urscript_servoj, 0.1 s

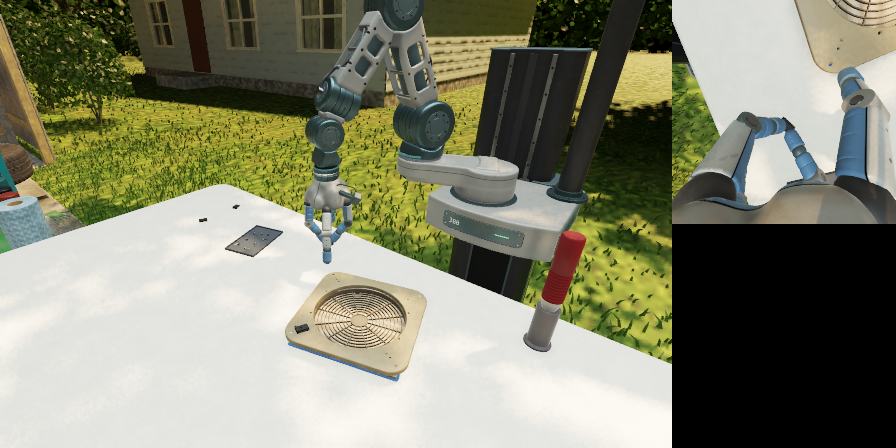R joints 71 -45 15 139 0 27 26, 343 -264 73, -3 1 -100, 62 -78 -3, 5, tips 0 -10 157, 97 0 156, 0 14 157, -98 0 156. Torso joints 583. Base. Camera 928 265 523, -67 -58 -47, -65 76 0
servoj([1.2311, -0.7938, 0.2676, 2.4306, 0.0017, 0.4739, 0.4613])
rq_move(247)
set_thumb([0.000, -0.010, 0.157])
set_index([0.097, 0.000, 0.156])
set_middle([0.000, 0.014, 0.157])
set_ring([-0.098, 0.000, 0.156])
set_torso([0.583])
set_base([0.000, 0.000, 0.0000])

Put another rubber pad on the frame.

servoj([1.2699, -1.0382, 0.2496, 2.4496, -0.0133, 0.4814, 0.5861])
rq_move(255)
set_thumb([0.000, 0.000, 0.152])
set_middle([0.000, -0.004, 0.148])
set_base([0.000, 0.000, 0.0003])
